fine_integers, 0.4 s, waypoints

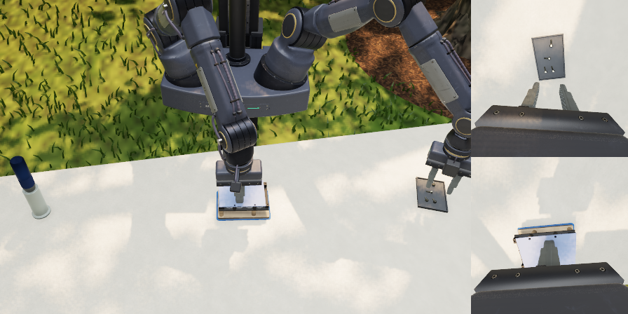R 494 33 61, -4 3 -100, 6 -100 -3, 0. L 447 553 86, 0 0 -100, 39 92 0, 41. Base. Camera 1233 56 920, -72 -3 -69, -5 100 0
49404,3318,6097,-31104,-989,560,0,44717,55279,8625,6282,30780,64,4050,0,0,0

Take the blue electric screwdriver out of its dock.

49446,2847,8515,-31064,-855,576,0,44732,55282,8623,6282,30784,65,4050,4,-7,1
